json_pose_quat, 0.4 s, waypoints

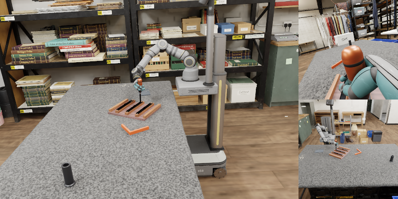R 450 297 148, -61 61 -51, 66 74 9, 2, tips 12 24 102, 18 39 105, 4 38 101. Base. Camera 358 2042 743, 3 -93 -36, -100 -1 -6
{"arm": {"position": [0.450, 0.297, 0.148], "rotation": [0.447, -0.289, -0.819, -0.213], "gripper": 0.002, "thumb": [0.012, 0.024, 0.102], "index": [0.018, 0.039, 0.105], "middle": [0.004, 0.038, 0.101]}, "base": [0.000, 0.000, 0.000]}

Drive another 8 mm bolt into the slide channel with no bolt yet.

{"arm": {"position": [0.452, 0.295, 0.143], "rotation": [0.392, -0.303, -0.847, -0.192], "gripper": 0.000, "thumb": [0.012, 0.027, 0.101], "index": [0.017, 0.034, 0.102]}}
